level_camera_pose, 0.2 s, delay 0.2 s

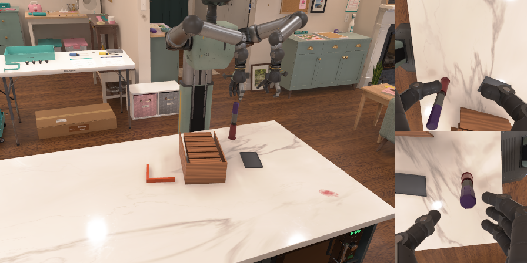R 261 694 1794, 2 100 -5, -26 5 96, 66, tips 0 -40 144, 23 38 146, 0 44 146, -23 37 146. L 451 686 1814, 0 100 0, 39 0 -92, 50, tips 0 35 130, 23 -100 131, 0 -33 132, -23 -102 129. Base. Camera 1729, 2 46 89, 100 -5 0
R565674699502600495474505596066t500500500i500500500m500500500r500500500 L613672704500600500539500408050t500500500i500500500m500500500r500500500 B500500500

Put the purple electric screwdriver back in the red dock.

done
